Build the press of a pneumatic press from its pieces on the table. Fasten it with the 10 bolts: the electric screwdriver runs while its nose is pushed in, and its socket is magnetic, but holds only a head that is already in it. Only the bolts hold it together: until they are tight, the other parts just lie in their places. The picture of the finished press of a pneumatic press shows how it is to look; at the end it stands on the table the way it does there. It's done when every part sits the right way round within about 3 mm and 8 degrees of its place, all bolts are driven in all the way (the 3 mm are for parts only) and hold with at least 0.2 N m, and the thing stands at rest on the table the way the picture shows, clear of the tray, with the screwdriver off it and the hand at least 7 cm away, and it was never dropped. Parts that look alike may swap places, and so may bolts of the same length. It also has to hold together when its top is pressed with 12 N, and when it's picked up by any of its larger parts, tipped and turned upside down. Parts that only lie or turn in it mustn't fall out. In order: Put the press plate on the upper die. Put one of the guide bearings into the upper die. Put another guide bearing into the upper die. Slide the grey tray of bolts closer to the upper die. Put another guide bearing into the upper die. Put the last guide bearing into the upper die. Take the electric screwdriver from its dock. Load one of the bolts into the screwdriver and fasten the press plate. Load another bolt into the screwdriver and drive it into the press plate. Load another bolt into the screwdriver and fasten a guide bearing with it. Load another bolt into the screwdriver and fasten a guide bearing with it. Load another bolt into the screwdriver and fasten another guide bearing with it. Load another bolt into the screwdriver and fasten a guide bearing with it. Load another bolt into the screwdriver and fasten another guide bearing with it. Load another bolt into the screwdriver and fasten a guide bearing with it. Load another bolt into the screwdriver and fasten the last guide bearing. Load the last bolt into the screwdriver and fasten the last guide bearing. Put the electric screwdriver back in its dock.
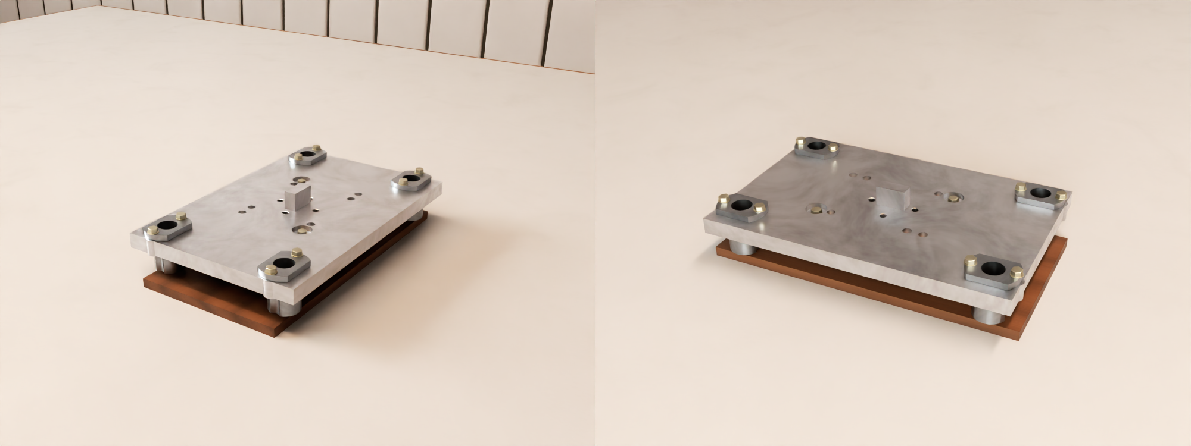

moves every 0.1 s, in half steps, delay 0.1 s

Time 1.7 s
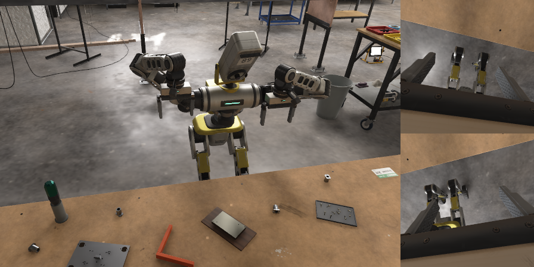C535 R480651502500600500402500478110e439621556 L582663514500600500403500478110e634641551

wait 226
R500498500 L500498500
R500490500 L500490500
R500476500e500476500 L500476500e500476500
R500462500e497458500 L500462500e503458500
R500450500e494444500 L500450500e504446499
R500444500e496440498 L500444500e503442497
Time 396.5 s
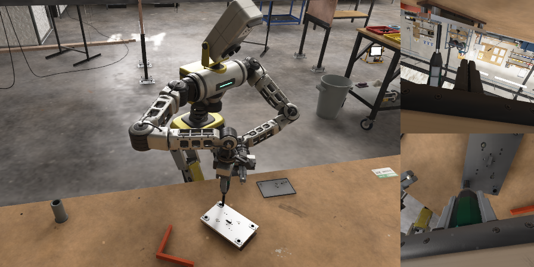C535 R528697452502600499472500404035e455645459 L548709474494511401600500494002e610682565

hold
hold
hold
R498508501
hold
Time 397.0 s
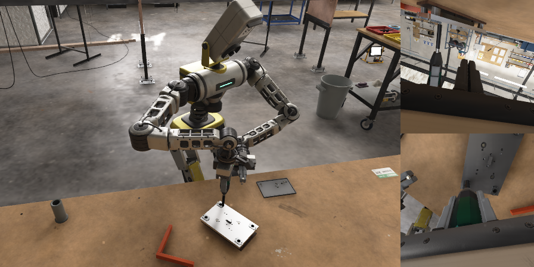C535 R528697452502600499472500404035e455646459 L548709474494511401600500494002e610682565

hold
hold
R500508500
hold
hold
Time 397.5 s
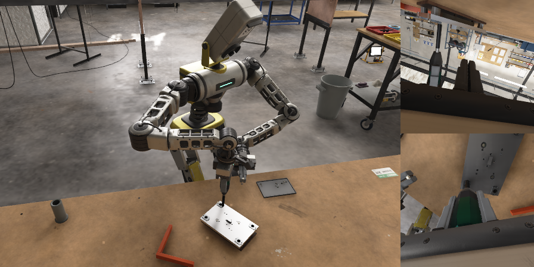C535 R528697452502600499472500404035e455646459 L548709474494511401600500494002e610682565

hold
hold
R498508501
hold
hold
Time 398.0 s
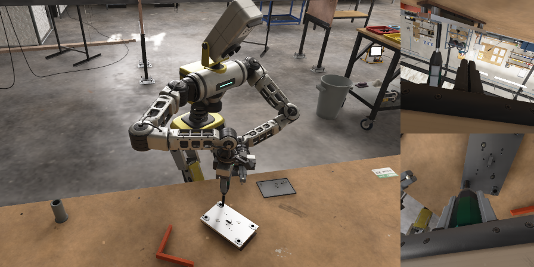C535 R528697452502600499472500404035e455646459 L548709474494511401600500494002e610682565

hold
hold
hold
R500508500
hold
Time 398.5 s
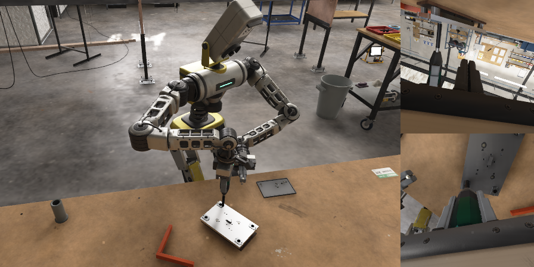C535 R528697452502600499472500404035e455646459 L548709474494511401600500494002e610682565

hold
R498508501
hold
hold
hold
hold
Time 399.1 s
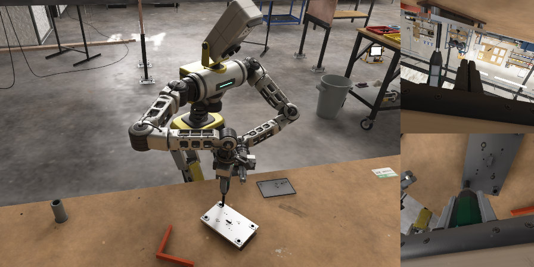C535 R528697452502600499472500404035e455646459 L548709474494511401600500494002e610682565

hold
hold
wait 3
R500504500
R500494500
R501482502
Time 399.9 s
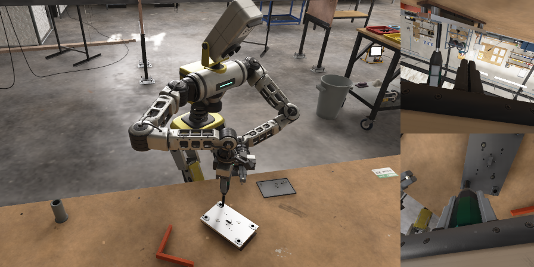C535 R528697452502600499472500404035e455646459 L548709474494511401600500494002e610682565

R502466506
R512448514
R531446534
R550446552e555478484
R559444563
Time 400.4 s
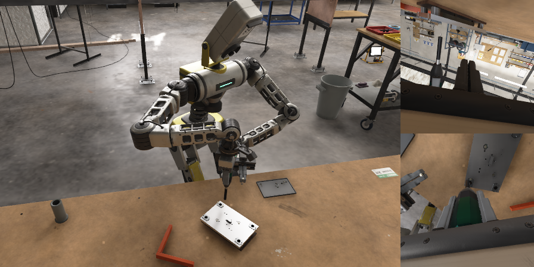C535 R532687457502600499472500404035e462642457 L548709474494511401600500494002e610682565

R557446564
R554450560
R549458551
R534476534 L500500500
R520496520
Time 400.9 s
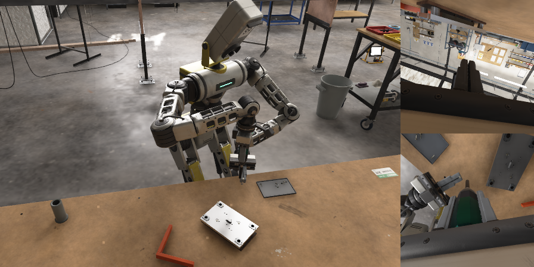C535 R547674473502600499472500404035e479637455 L549709474494511401600500494002e610682565

R508510509
R504516505
R501514502
R501512502
R500506500
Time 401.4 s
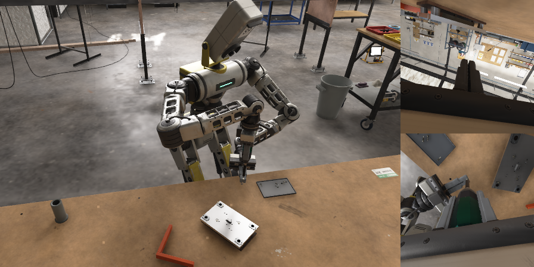C535 R549677475502600499472500404035e480639455 L549709474494511401600500494002e610682565

hold
hold
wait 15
R502502499
R502504499
R500506500
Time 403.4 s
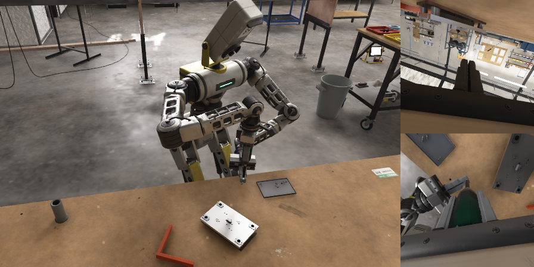C535 R549678474502600499472500404035e480639455 L549709474494511401600500494002e610682565

R500504500
R500504500
R500506500
R500508500
R500510500
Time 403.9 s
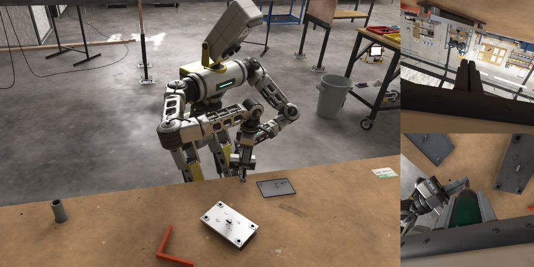C535 R549680474502600500472500404035e480640455 L549709474494512401600500494002e610682565

R500512500
R498512501
hold
hold
hold
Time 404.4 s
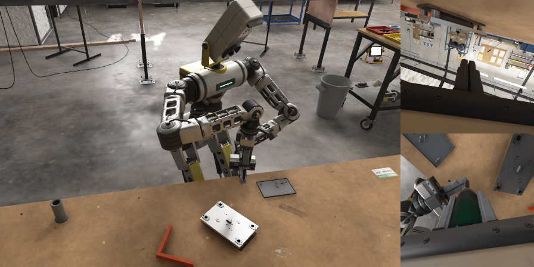C535 R549681474502600499472500404035e480641455 L549710474494512401600500494002e610682565

R500504500
R498498501
R498496501
R498498501 L500496500
L500498500499500498500
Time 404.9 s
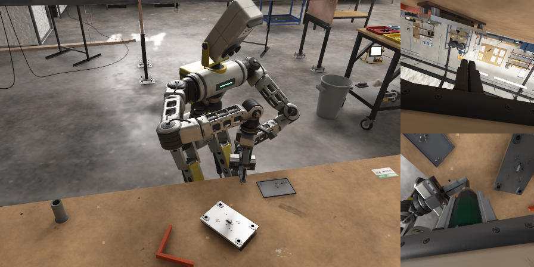C535 R549681474502600499472500404035e480640455 L548709474494512401600500494002e610682565

R501500502
hold
hold
hold
hold
hold
hold
hold
L500498500
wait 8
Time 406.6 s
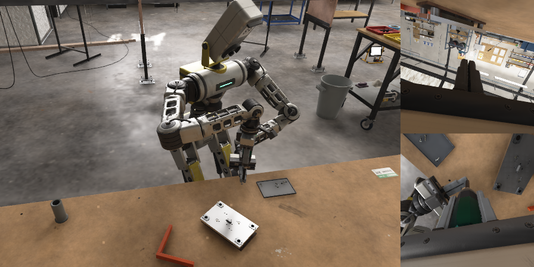C535 R549681474502600499472500404035e480640455 L549709474494511401600500494002e610682565

L500500500500500500515
L500500500500500500512
hold
hold
R498490494
R498478486e494484500
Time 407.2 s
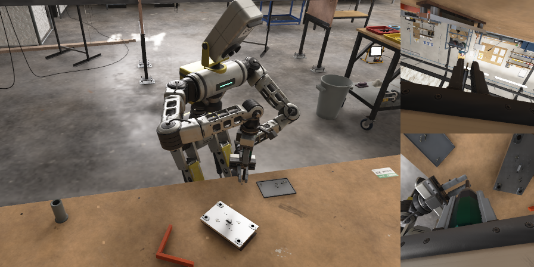C535 R549681474502600500472500404035e480640455 L549709474494511401600500494014e610682565

R499470480
R499472480
R499480483
R500484487
R501488492
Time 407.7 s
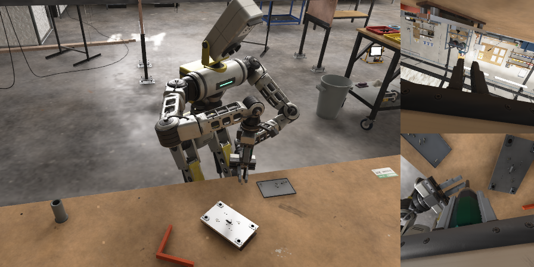C535 R548675469502600500472500404035e479637455 L549709474494511401600500494014e610681565

hold
hold
hold
hold
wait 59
R491502492 L503500500502498509500
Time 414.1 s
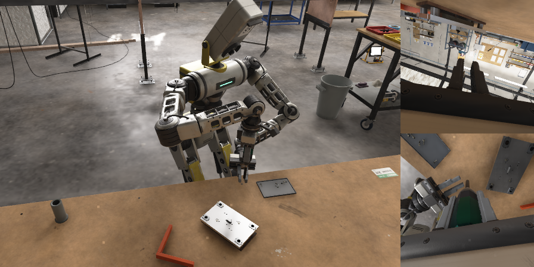C535 R548674469502600499472500404035e479637455 L549709474494511401600500494014e610681565

R479506481 L510502502507494520500
R462514464 L518504506513488536500
R446520449 L523504509517482551500
R434524438 L526506509519478560500
R430524434 L528506508519476563500
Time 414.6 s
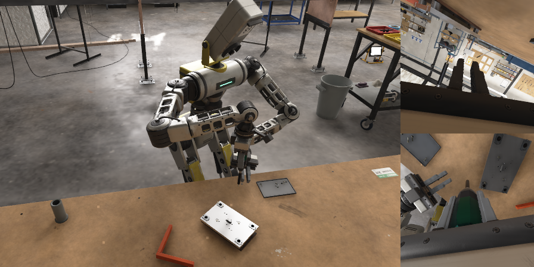C535 R539678460502600500472500404035e466640456 L553710475499521402595530506014e611684570

R430524434 L528506511519476563500
R431524435 L529506512519472563503e503512521
R435522437 L528506511518468561500
R439522441 L529506509515466561496
R450518454 L530506511515464561500
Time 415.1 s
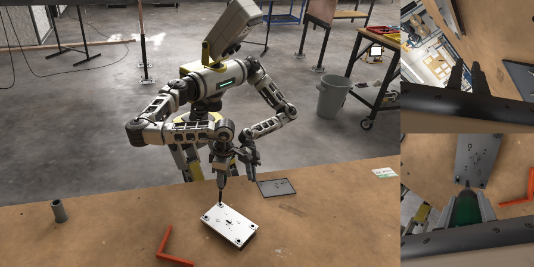C535 R521685442502600500472500404035e450642461 L560711478506540409558573536014e611689576

R464518467 L529506512515464558500
R480518480 L528506511514460556500
R489518491 L528506511514458554500
R496514498 L528506511513456552500
R500510500 L529506512511452553503
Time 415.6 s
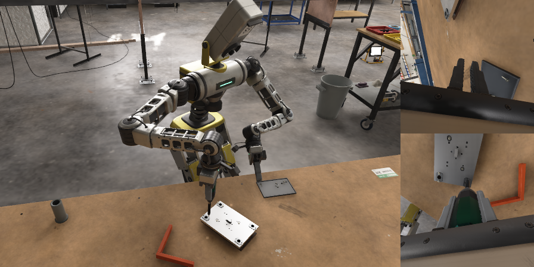C535 R514690436502600499472500404035e446643462 L567713480512555418503583556013e608693579

R500506500 L529506512512450551500
R500502500 L529504512509450548496e475516498
R500500500 L529504512509448545500
L529506512509444545500
L526506512508442543500
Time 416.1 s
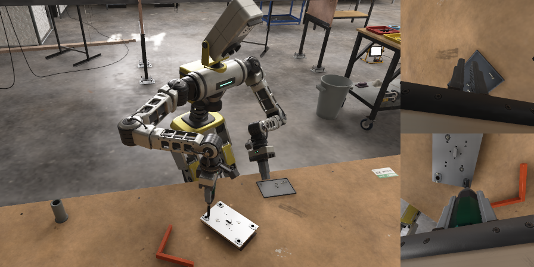C535 R514692436502600499472500404035e446643463 L576714484518572433437561548011e599700580

L527504513507442539500
L529504515507440536500
L529504515506438534500
L527502513505438533500
L527504513505436530503
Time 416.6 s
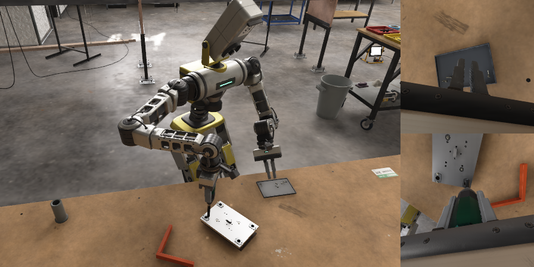C535 R514692436502600499472500404035e446643463 L583716487523583449405530504011e588704576

L529502512503434529500
L527504513502434524495
L527504513503434521500
L527502513503432519500
L527502513501430517500
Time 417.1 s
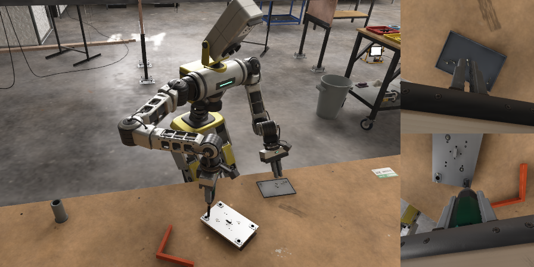C535 R514692436502600499472500404035e446643463 L590717490527590466412509453009e580704571

L527502513502430514500
L527502513500430513500
L527500513499430508500
L527500513500432506500
L524502513501436504500
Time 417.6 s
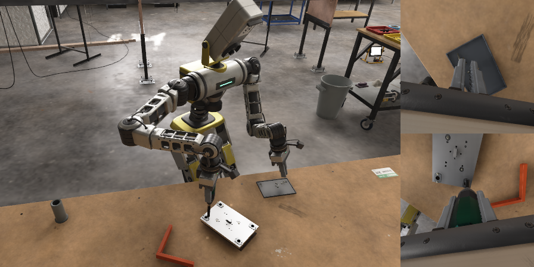C535 R514692436502600499472500404035e446643463 L598717494531594488465500406009e572701562

L520504512500446503500
L515506508501460502500
L510508505500474500500
L505512503500486500500
L503516503
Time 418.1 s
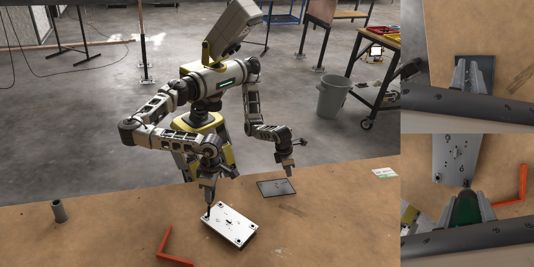C535 R514692436502600499472500404035e446643463 L602719497531595501503500400009e569699559

L501514502
L500508500500500500500
L500504500
hold
hold
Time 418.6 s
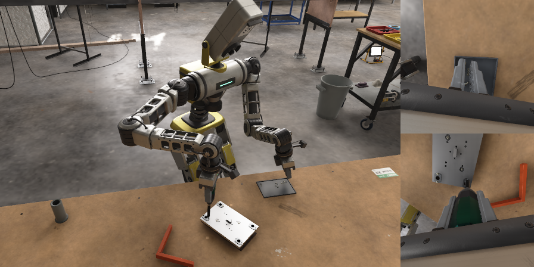C535 R514692436502600499472500404035e446643463 L602721497531595501505500400009e569699560

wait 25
R501498502 L500512500
R501498504 L500526500e512508514
R501500504 L500530503
L500526503
R500502500 L498522501e506506510
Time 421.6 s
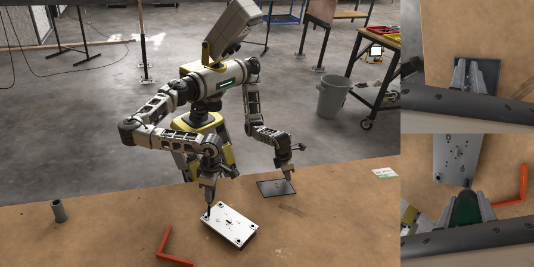C535 R514693436502600499472500404035e446643463 L602726497531595502505500400009e570701562

R500504500 L500518500
R500502500
L499502498498500501503
R500498500 L500500500498500501503
L500500500500500500495
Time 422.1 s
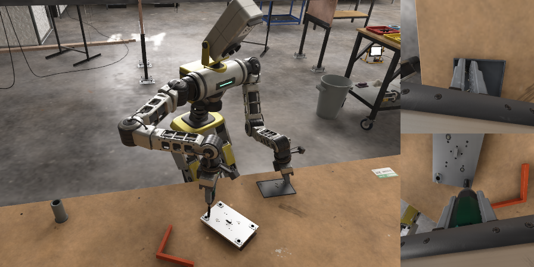C535 R514693436502600499472500404035e446644463 L602729497530595501505500400012e571701563

R501498502
R500498503
L497500500499500511500
R497498500 L494502500498500525500
L494502500498500531500
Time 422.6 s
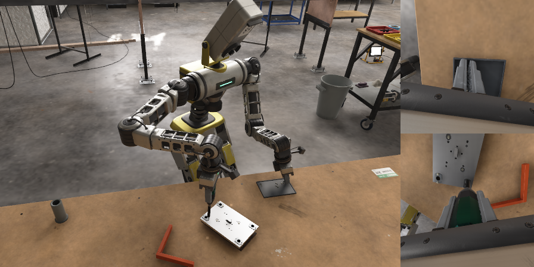C535 R514694436502600499472500404035e446644463 L602729497525597501505500400004e571701562

R499498498 L493502501498500531500
R500500500 L496504501500500521500
R500502500 L500506500
L500504500
L500504500500500500500
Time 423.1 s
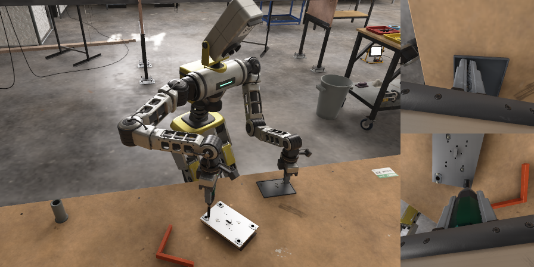C535 R514694436502600499472500404035e445644463 L601730497507600500505500400004e572699560

L500504500500500500495
hold
hold
hold
hold
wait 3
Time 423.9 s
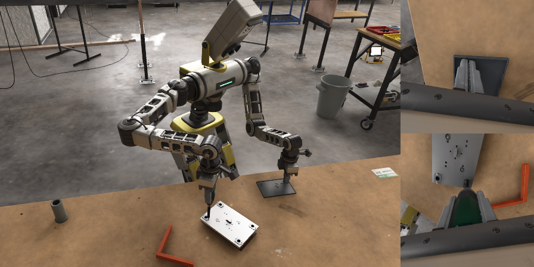C535 R514694436502600499472500404035e445644463 L601730497507600500505500400002e572699560

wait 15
L500502500
R500500500 L500490500500502500500e507500502
R500502500e500494500 L497476500499504498500
R500504500 L496470498496514498500
R500504500 L490474495493526498500
R501506502 L485484492490544498500
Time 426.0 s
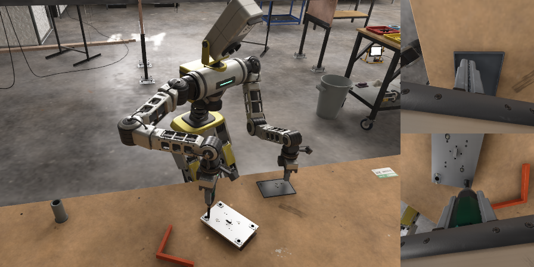C535 R514695436502600499472500404035e445643463 L600725496507600496494497400002e574699561

R501504502 L477490488486560496500
R498504501 L474496488485570495500
L473496487485570492500
L474496485484570487500
L474494485483570486500
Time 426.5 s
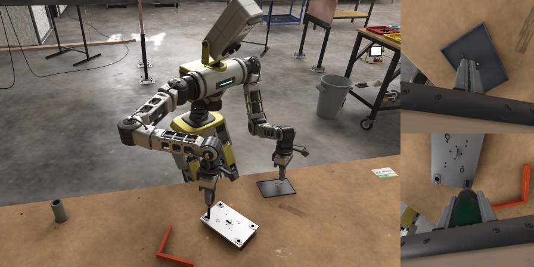C535 R514695436502600499472500404035e445643463 L594723493507598481443488419002e576702566

R501506502 L473494487484568485500
L473494487484568482500e529512528
L474492485482566479500
L474492485482566476500
R498504501 L473492487482566473500
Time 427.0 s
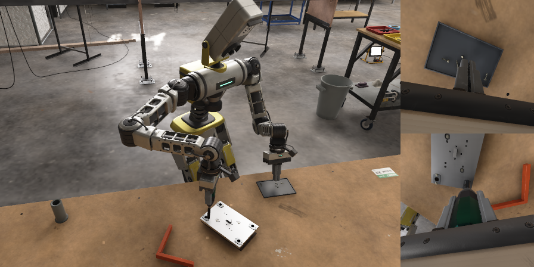C535 R514696436502600499472499404035e446644463 L586721489505591459403495477002e584705575

R498506501 L476494487482564470500
L474494485481562469500
R500506500 L473494487483560467500
L473492487482560463500
L473492487480558462500
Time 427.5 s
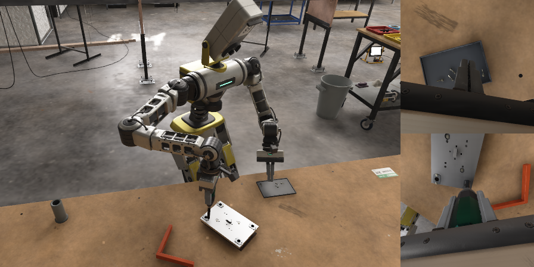C535 R514696436502600499472500404035e446644463 L579719486503582442409526532002e592704581

L474492488481556459500
L474492488482554457500
L474492488482552455500
R498508501 L474490488480550452500
L474490488478550450500
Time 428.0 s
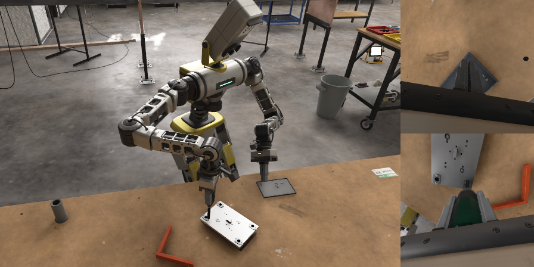C535 R514696436502600499472500404035e446644463 L571717483502569427453565560002e601700585

L474492488480548449500
L474492488480544449500
L474492488479542447500
R500508500 L474490488479540444500
L474490488479538442500
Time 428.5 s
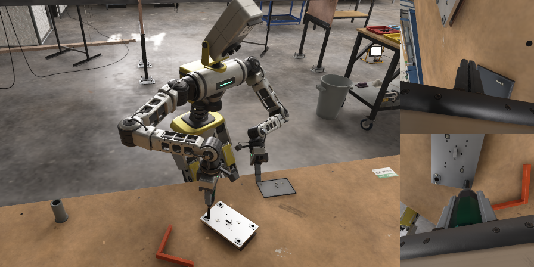C535 R514696436502600499472499404035e446644463 L564715480500553415516584552002e607696584

L474490488479534442500
R498506501 L475492490478532440500
L472492489479530439500
L472490489478528437500
L472488489477526436500
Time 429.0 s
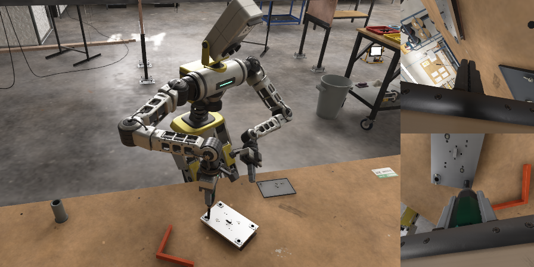C535 R514696436502600499472499404035e446644463 L558712477498537407567569526002e608693581

R500508500 L474490491477522436500
L475490490479518439500
L477490491479516442500
L481494493482512452500
L485496495486510462500
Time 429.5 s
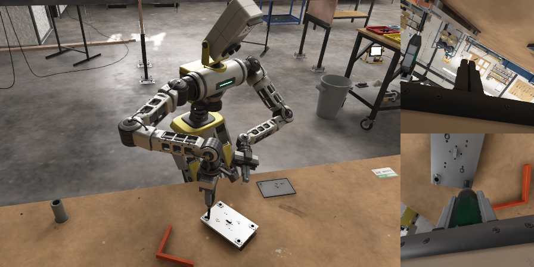C535 R514696436502600499472500404035e446644463 L551709475496517401598519499002e607691575

L489496496491506474500
R498508501 L492498497494504481500
L495498497495504485500
L496498498497504490500
R500508500 L497500500498502494500
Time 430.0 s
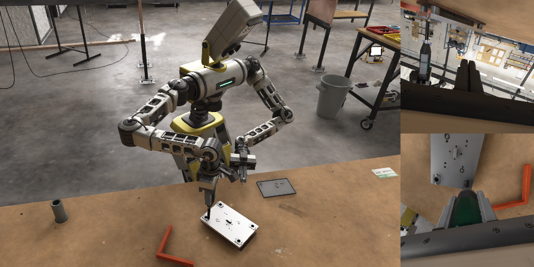C535 R514697436502600499472499404035e446644463 L549709474494511401600501494002e607690573

hold
hold
hold
hold
hold
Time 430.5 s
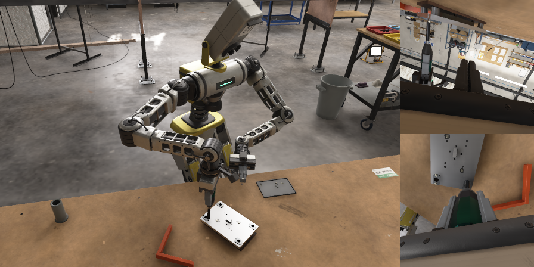C535 R514697436502600499472500404035e446644463 L549709474494511401600500494002e607690573

R498508501
hold
hold
hold
R500508500
